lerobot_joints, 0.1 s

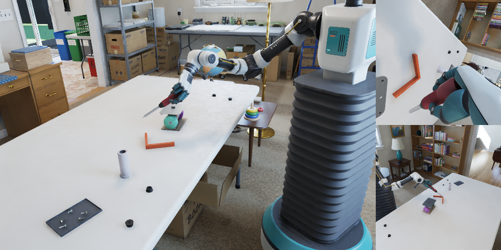R joints 20 44 95 53 -63 -91, 572 -477 195, 66 -47 -59, 34 88 -31, 23, tips 16 31 124, 24 68 125, 7 69 125, -10 43 56, -22 42 51. Torso joints 357. Base. Camera 1283 646 682, -52 -74 -43, -80 59 -4
{"j1.pos": 19.5, "j2.pos": 44.4, "j3.pos": 95.5, "j4.pos": 52.7, "j5.pos": -63.2, "j6.pos": -90.9, "grip.pos": 24, "thumb_x.pos": 15.8, "thumb_y.pos": 30.7, "thumb_z.pos": 124.0, "index_x.pos": 23.5, "index_y.pos": 68.2, "index_z.pos": 125.0, "middle_x.pos": 7.0, "middle_y.pos": 69.4, "middle_z.pos": 125.0, "ring_x.pos": -10.0, "ring_y.pos": 42.7, "ring_z.pos": 56.0, "little_x.pos": -21.8, "little_y.pos": 41.8, "little_z.pos": 51.4, "t1.pos": 356.6, "forward.pos": 0.0, "left.pos": 0.0, "turn_left.pos": 0.0}

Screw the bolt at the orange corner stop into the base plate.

{"j1.pos": 22.3, "j2.pos": 44.3, "j3.pos": 96.0, "j4.pos": 47.4, "j5.pos": -66.7, "j6.pos": -75.8, "grip.pos": 8, "thumb_x.pos": 16.4, "thumb_y.pos": 48.9, "thumb_z.pos": 117.9, "index_x.pos": 22.2, "index_y.pos": 59.0, "index_z.pos": 121.9, "middle_x.pos": 6.6, "middle_y.pos": 58.9, "middle_z.pos": 121.1, "ring_x.pos": -10.1, "ring_y.pos": 42.4, "ring_z.pos": 56.0, "little_x.pos": -21.4, "little_y.pos": 41.8, "little_z.pos": 51.3, "t1.pos": 356.7, "forward.pos": 0.1, "left.pos": 0.0, "turn_left.pos": 0.0}
